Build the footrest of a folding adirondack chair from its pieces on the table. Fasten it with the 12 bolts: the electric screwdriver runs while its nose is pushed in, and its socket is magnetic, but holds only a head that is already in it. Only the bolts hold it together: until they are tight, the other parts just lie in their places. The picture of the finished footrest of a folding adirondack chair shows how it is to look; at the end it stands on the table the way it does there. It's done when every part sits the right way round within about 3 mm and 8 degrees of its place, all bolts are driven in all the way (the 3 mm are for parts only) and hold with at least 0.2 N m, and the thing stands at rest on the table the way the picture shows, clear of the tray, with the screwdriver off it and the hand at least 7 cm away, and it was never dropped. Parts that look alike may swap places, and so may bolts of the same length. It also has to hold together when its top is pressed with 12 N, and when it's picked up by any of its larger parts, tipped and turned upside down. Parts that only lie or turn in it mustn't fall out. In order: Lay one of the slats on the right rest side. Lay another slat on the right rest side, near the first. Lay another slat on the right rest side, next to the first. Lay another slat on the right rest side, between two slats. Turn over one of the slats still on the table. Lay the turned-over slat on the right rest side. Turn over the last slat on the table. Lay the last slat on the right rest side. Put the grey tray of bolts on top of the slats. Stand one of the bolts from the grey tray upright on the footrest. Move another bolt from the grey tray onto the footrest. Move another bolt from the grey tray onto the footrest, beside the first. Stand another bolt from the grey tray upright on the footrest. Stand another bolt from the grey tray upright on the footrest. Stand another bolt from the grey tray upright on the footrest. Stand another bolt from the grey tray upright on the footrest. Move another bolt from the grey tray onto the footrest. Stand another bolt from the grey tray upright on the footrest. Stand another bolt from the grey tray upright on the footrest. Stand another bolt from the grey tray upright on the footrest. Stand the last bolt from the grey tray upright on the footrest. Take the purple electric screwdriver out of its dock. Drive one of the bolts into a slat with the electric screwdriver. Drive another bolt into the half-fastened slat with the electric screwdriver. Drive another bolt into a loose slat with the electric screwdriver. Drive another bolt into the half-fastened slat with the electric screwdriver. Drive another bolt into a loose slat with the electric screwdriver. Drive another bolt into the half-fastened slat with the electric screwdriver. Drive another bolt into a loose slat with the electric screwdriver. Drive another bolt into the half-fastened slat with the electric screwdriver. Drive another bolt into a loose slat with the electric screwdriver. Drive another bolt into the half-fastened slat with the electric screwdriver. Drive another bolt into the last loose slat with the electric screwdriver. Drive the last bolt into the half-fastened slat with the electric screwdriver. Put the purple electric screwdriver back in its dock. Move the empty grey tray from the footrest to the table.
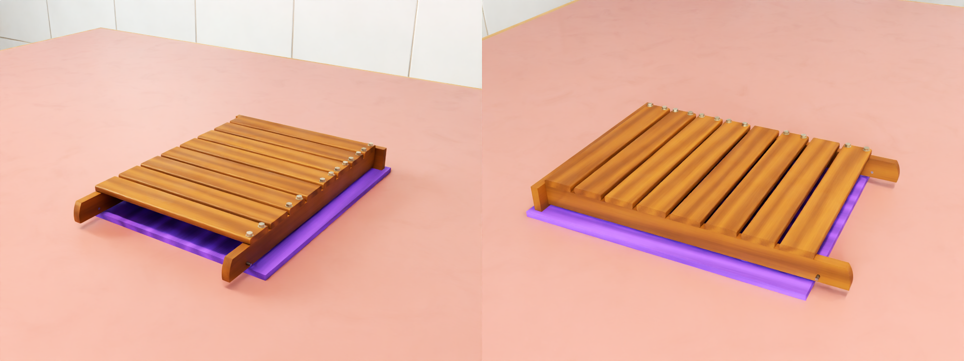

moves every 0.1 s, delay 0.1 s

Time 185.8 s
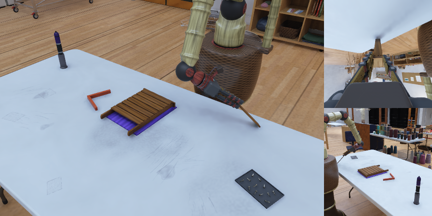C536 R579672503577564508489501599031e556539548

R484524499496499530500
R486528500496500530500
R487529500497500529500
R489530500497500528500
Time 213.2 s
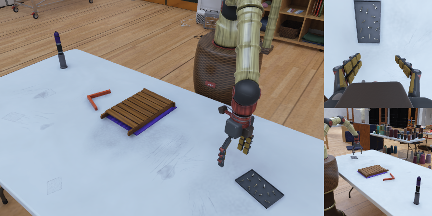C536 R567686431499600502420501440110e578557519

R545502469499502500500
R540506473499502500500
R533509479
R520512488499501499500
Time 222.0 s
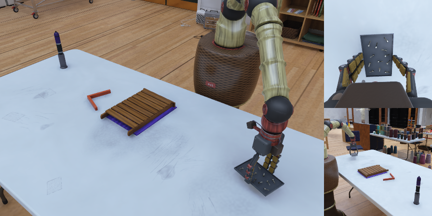C536 R584691422500600500413500450096e588566513

R471488538501510499500
R470491539501511500500
R471494539501511501500
R471495539500511501500
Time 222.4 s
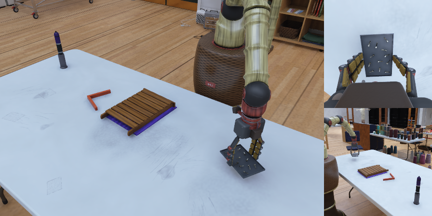C536 R571689438500600500406500465096e581553521

R471495539500511500500
R469494539501511500500
R468495539501511500500
R468495539501511500500
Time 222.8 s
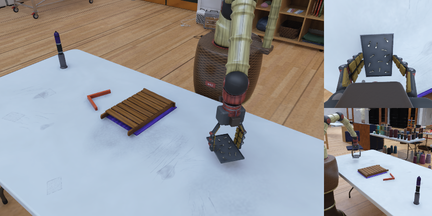C536 R560689453500600500402500479096e576547527

R470495539501511500500
R470496538500511500500
R470497539500511500500
R470496539501511500500e483497516
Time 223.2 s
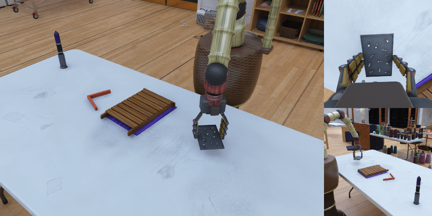C536 R546689470501600499400501496096e568540536

R469495538501511500500
R469495539501510501500
R469493539500511501500
R469494540501511500500
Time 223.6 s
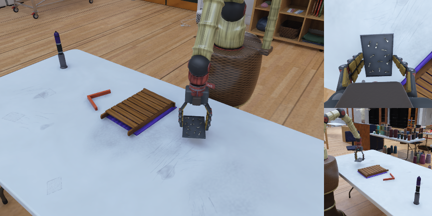C536 R531688488501600500401501515096e559535547

R468496540501511500500
R468497539500511500500
R469497539500511501500
R469496539501511501500
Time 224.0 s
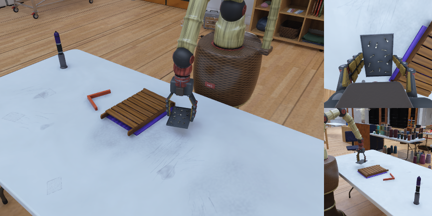C536 R518689505501600499405501531096e552533555

R470496539501511500500
R470495538500510500500
R471496539500510500500
R472496539501511501500
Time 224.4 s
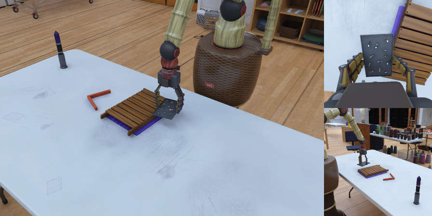C536 R507689520501600499410502544096e546531562

R471495537501511501500
R472496535501511500500
R473498532500510500500
R477500529500508501500
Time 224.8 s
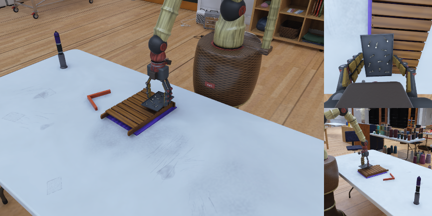C536 R493689537501600499420502560096e537531572

R482501523501506501500
R488502515501505501500
R494504507
R498504503
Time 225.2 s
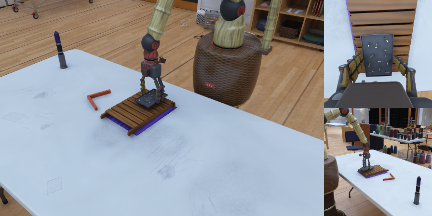C536 R487692545501600500425501566096e533533575

hold
R501496500500500500500
hold
hold
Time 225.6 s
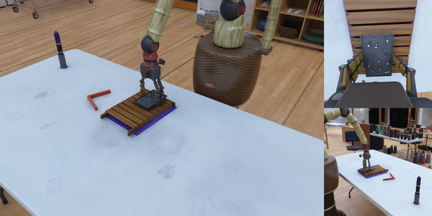C536 R487693545501600500425501566096e532534575

R501496500
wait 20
R501498501
R500501501
R500502501
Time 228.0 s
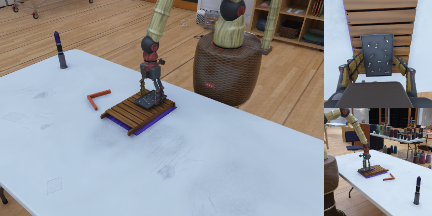C536 R487694545501600500425501566096e532534575

R500501500
R501500501
R501500501
R501499501
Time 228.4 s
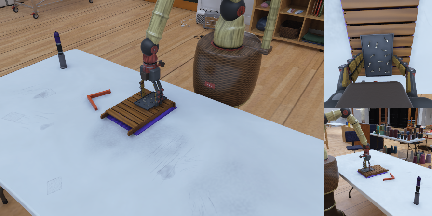C536 R486696545501600500425501566096e531536574

R501498500
hold
hold
hold
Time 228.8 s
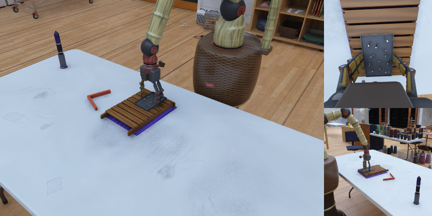C536 R486696545501600500425500566096e530536574

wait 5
R501501501500500500514
R501501501500500500510
hold
hold
hold
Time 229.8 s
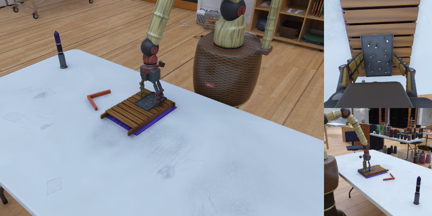C536 R486697545501600500425501566101e530537574

hold
R501496501
R502490501
R501483500
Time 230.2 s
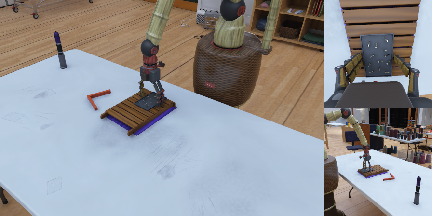C536 R486696545501600500425501566106e531536574

R501478500
R501478500
R501486500
hold
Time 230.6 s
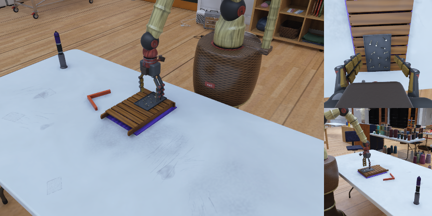C536 R486688545500600500425500566106e534531576

hold
hold
hold
hold
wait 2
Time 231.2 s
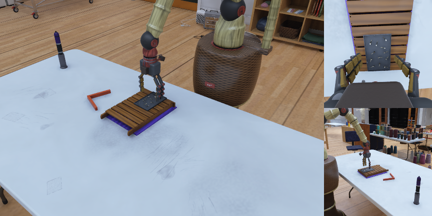C536 R486688545501600500425500566106e534531576

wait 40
R501498501500500500460
R501498500500496500460
R502498500499490500460
R503499500499483500500
R505499500500478500460
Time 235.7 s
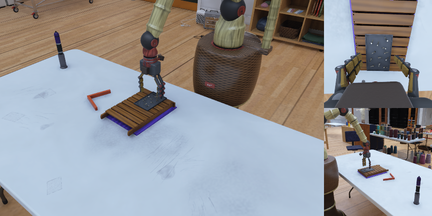C536 R487688545501600500416501554097e534530576

R506500500500473500460
R506500499500471500460
R506500499500470500460
R506499499500469500460
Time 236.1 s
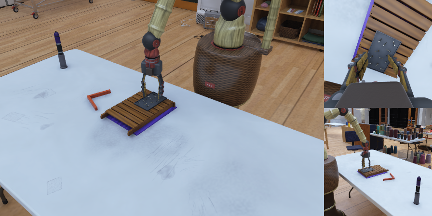C536 R488689544501600500402501520065e535530576

R506499500500470500460
R505499499500471500460
R505500499500474500500
R504500499499479500500
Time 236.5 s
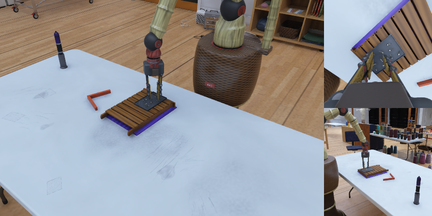C536 R490689543501600501404501471024e536530575

R504499500499485500500
R503498501500490500500
hold
hold
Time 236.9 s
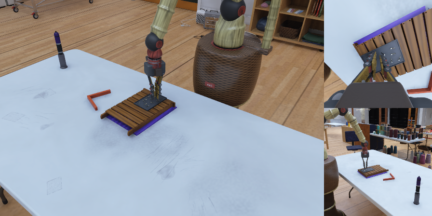C536 R491689543500600501410501456011e536530575

R500499500500500500500
hold
hold
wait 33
R496499506500501500500
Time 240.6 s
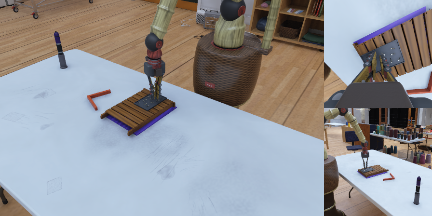C536 R491689543501600501410501456011e536530575

R491499513500502501500
R488501517500502501500
R488504516500502500500
R492506511
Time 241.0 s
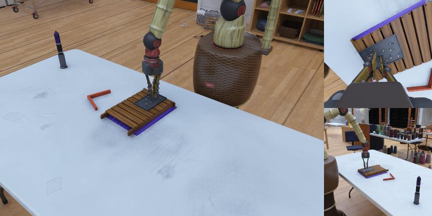C536 R487690548500600501409500458011e533531578

R496507505500501500500
R499506501
R501505500
R501503501
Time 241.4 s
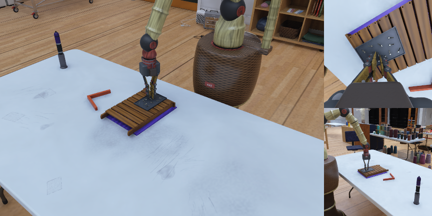C536 R485693550501600501409501459011e531533578

R501502501
hold
R501499500
hold
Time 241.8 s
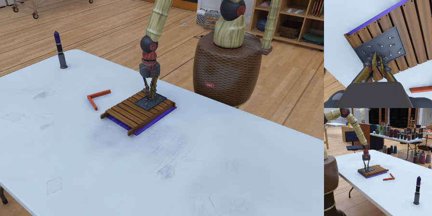C536 R485695550500600501409501459011e530534577

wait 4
R501500500
R501501500
R501502500
hold
R501502500500500500494
R501502500500500500494
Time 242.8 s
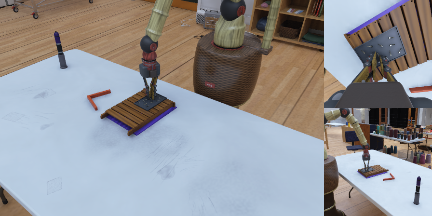C536 R485695550501600501409501459011e530535577

R501502500500500501494
hold
hold
hold
hold
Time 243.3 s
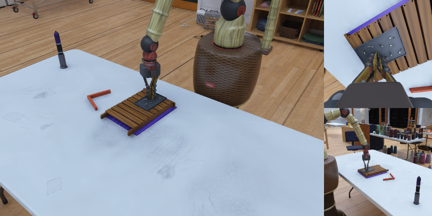C536 R485695550500600501409501459002e530535577

hold
hold
hold
hold
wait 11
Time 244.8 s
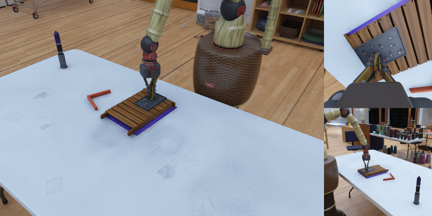C536 R485695550500600501409501459003e530535577

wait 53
R500498500
R500493499
R498488495499497500500
R495487486499492500500
R492490474500487500500
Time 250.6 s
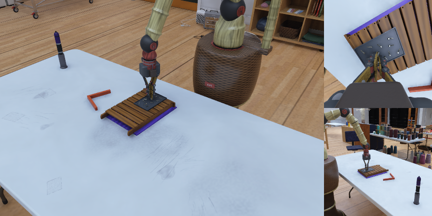C536 R484693549500600501410500457003e531533577

R487493462501483500500
R483495455500480500500
R483497453499478500500
R484498455499478500500
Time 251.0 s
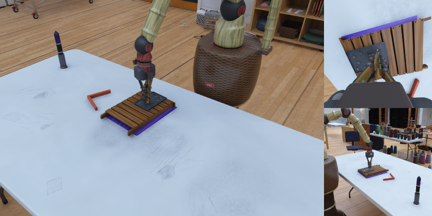C536 R478690531500600501425501434003e529538568

R487498462499481500500
R490500469499484501500
R492502477499488501500
R495505484499492500500
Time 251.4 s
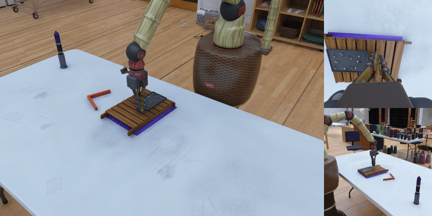C536 R472690516500600501444501417003e527543562

R497507490499495500500
R499508496
R500506499
R501504501
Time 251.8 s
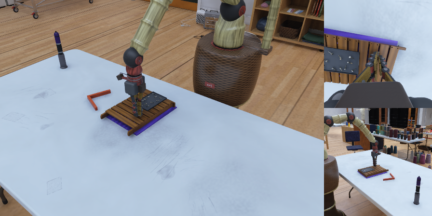C536 R470694510500600501451501413003e526547558

R501503501
hold
hold
R500499500500500501505
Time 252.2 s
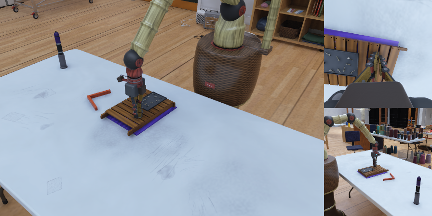C536 R470696511500600501451500413003e525548558

hold
R501499501500500500500
hold
hold
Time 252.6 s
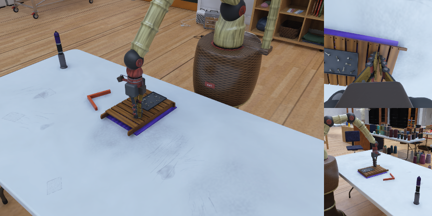C536 R470696510499600501451500413008e525548558

R501500501500500500497
hold
hold
hold
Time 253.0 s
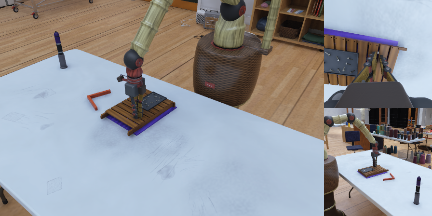C536 R470695510499600501451500413011e525548558

hold
hold
hold
hold
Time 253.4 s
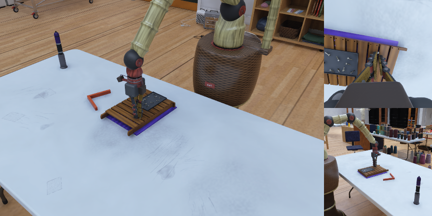C536 R470696510499600501451500413005e525548558

hold
hold
hold
hold
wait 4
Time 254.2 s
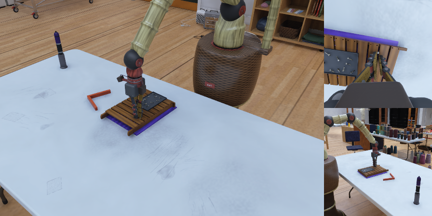C536 R470696510499600501451500413005e525548558

hold
hold
hold
hold
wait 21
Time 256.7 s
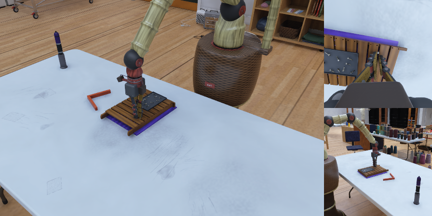C536 R470696510499600501451500413005e525548558

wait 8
R501496501500500500506
R502489501
R505483506
R512483519
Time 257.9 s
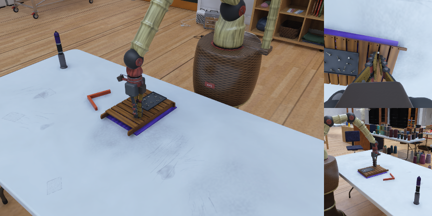C536 R471693511499600501451500413006e527545559

R519488532500499500500
R525492540
R527497542
R523499537
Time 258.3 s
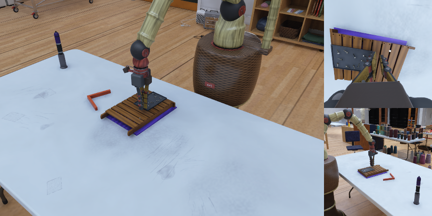C536 R479689525499600500452500412011e532536568

R517500530
R513502523501499500500
R511504517
R507506510
